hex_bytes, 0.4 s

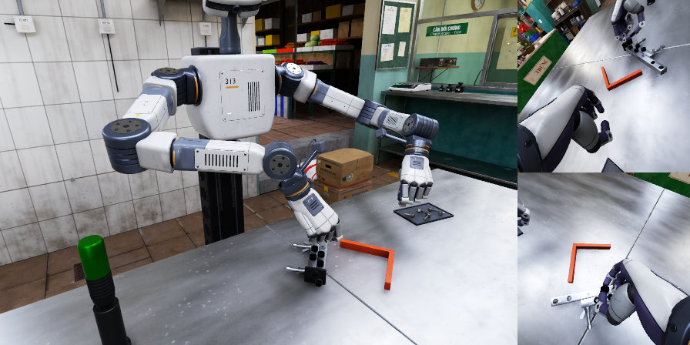R 140 392 638, 12 87 49, 64 31 -70, 4, tips 17 33 106, 18 61 108, 7 44 67, -10 41 60, -21 40 54. L 383 386 767, -10 99 3, 32 0 95, 7, tips 17 -31 107, 18 -63 108, 6 -43 74, -10 -42 63, -21 -40 58. Camera 474, -1 35 94, 100 2 0

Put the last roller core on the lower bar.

7928399365B3446592FFF8008008008037F47F8800800800800800800800800800592AD897D7C6701C7FEDD8008008008008008008008008007FA80781E7FF80180F
